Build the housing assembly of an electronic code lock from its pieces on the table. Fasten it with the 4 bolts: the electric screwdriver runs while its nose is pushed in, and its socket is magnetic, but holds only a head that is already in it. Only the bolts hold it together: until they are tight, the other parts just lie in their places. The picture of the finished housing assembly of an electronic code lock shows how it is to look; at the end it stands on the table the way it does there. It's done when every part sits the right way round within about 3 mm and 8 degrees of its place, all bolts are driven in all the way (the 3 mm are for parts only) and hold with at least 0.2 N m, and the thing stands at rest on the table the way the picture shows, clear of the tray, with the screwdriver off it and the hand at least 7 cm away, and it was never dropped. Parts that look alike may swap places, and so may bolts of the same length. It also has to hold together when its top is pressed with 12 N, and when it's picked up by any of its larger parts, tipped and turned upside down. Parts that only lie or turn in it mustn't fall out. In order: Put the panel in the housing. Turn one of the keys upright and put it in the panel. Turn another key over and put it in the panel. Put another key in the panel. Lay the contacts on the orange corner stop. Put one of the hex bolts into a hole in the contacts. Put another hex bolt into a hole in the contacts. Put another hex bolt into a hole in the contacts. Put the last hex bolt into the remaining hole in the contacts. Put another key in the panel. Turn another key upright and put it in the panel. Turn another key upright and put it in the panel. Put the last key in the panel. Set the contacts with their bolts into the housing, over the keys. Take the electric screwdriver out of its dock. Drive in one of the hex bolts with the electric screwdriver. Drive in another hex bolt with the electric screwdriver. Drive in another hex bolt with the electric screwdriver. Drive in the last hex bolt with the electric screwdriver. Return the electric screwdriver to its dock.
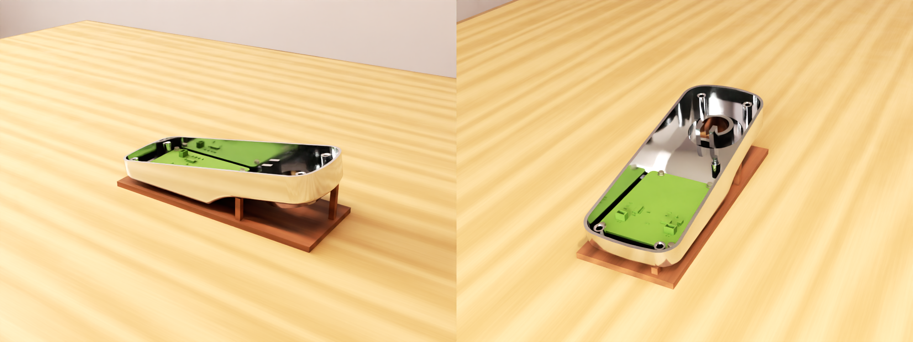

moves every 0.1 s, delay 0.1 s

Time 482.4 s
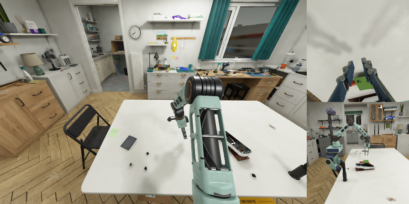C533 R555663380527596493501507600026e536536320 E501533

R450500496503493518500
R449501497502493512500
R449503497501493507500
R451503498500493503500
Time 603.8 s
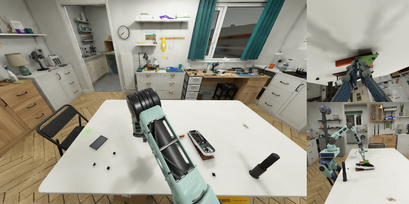C533 R524670370574564520473500596006e486548316 E501533

R495501499505499485500
R496501499504499486500
R497501499504500487500
R498502498504500488500
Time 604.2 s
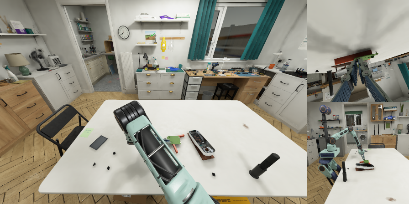C533 R523670370587544524473500596006e475561315 E501533

R499502499502500491500
R499501500
R500500500
hold
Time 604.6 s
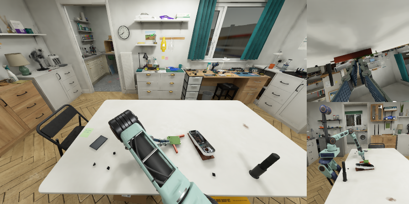C533 R522670369591531525473500596006e470570315 E501533

hold
hold
hold
hold
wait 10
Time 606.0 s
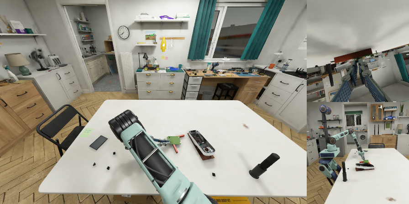C533 R522670369591532525473500596006e470569315 E501533

hold
hold
hold
hold
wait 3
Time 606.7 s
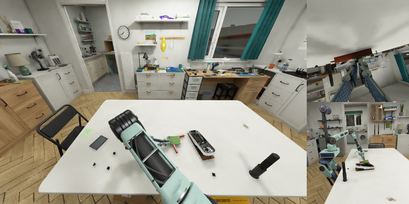C533 R522670369591532525473500596006e470569315 E501533

hold
hold
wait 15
R500500500500500500514
R500500500500500500508
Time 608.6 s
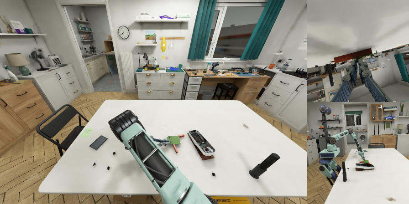C533 R522670369591532525473500596006e470569315 E501533

hold
hold
hold
R500499500
